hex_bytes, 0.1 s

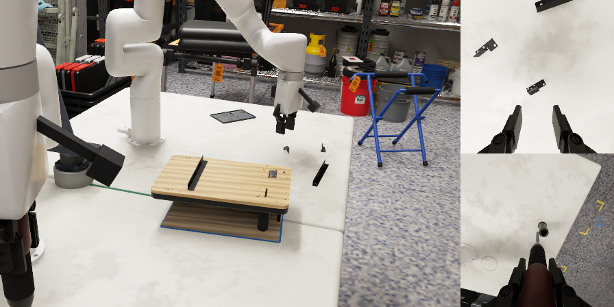R -197 277 395, -1 100 1, 8 1 -100, 33. L 203 523 1430, 0 100 0, -63 0 -78, 45. Camera 610, 2 40 91, 100 -5 0

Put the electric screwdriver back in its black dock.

7D185C836800800800FFF8008008008008008007E8
